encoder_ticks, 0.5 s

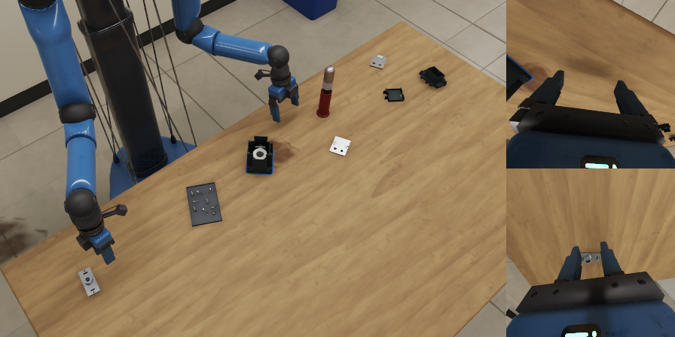R joints 26 13 86 0 -91 57, 501 -416 91, 13 -5 -99, 98 14 12, 37. L joints 27 -9 104 4 -83 -17, 393 360 54, 21 3 -98, -17 99 0, 94. Torso joints 742. Base. Camera 1246 -477 1359, -45 37 -81, 63 77 -1
2339,2192,3028,2052,1012,2692,37,2356,1946,3229,2089,1099,1852,94,742,0,0,2048

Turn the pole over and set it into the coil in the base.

2423,2315,2785,2049,1047,2778,37,2357,1946,3229,2089,1099,1851,94,742,0,0,2048
